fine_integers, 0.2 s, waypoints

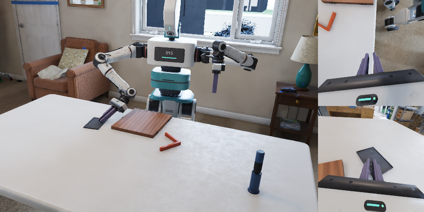R 534 -337 19, 69 -52 -49, -60 -80 0, 11. L 389 321 234, 0 0 -100, -100 0 0, 16. Base. Camera 2025 326 767, -91 -19 -37, -21 98 3
53377,-33689,1936,23408,-7869,13633,1105,38920,32103,23421,22216,-22201,56,1597,0,0,0

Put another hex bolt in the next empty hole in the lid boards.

53320,-33733,1721,23466,-7881,13547,1104,38970,32052,23467,22217,-22204,67,1597,-2,-12,-3
